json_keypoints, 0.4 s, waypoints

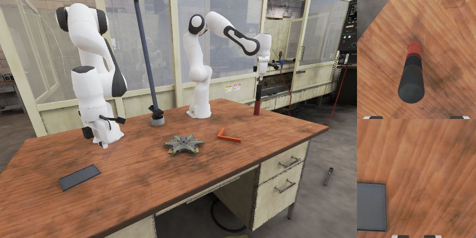R 481 -398 170, 0 1 -100, 94 34 1, 13. L 310 701 284, 0 0 -100, 69 -72 0, 60. Camera 1143 -393 473, -84 42 -35, 47 88 -6
{"right": {"points": [480.6, -399.2, 289.9, 465.4, -404.1, 169.8, 496.7, -392.8, 170.0]}, "left": {"points": [309.7, 700.5, 404.1, 337.7, 671.7, 284.0, 282.1, 729.9, 284.1]}}

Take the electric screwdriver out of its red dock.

{"right": {"points": [481.2, -400.2, 290.9, 466.0, -405.4, 170.9, 497.3, -394.0, 171.0]}, "left": {"points": [309.7, 700.5, 402.7, 337.7, 671.9, 282.6, 282.0, 730.0, 282.7]}}
